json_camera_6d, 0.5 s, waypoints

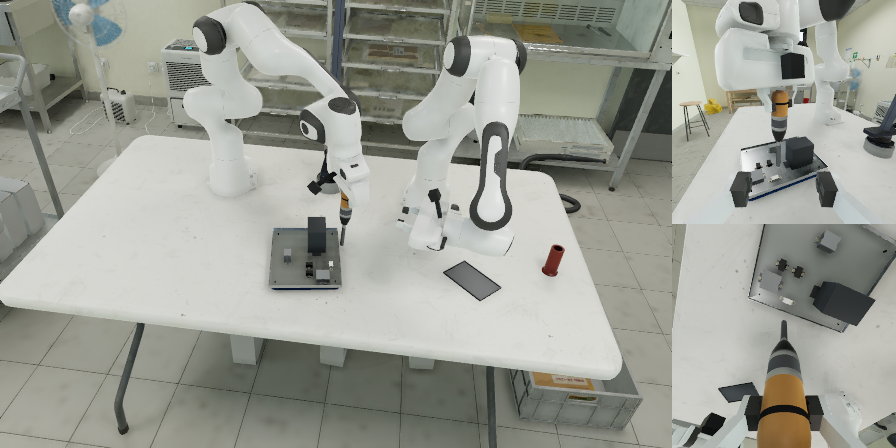R 32 -71 1448, 6 77 63, -39 -57 72, 35. L 186 -20 1431, -94 -27 21, 33 -56 76, 54. Camera 1075, 4 -80 -60
{"right": {"position": [0.032, -0.071, 1.448], "rotation": [-0.917, 0.293, -0.270, -0.393, -0.566, 0.725], "gripper": 0.035}, "left": {"position": [0.186, -0.020, 1.431], "rotation": [0.087, -0.784, -0.614, 0.327, -0.560, 0.761], "gripper": 0.054}}

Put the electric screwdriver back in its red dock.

{"right": {"position": [0.111, -0.073, 1.423], "rotation": [-0.971, -0.021, 0.239, 0.206, -0.584, 0.785], "gripper": 0.000}, "left": {"position": [0.185, -0.020, 1.431], "rotation": [0.086, -0.785, -0.613, 0.327, -0.559, 0.762], "gripper": 0.054}}
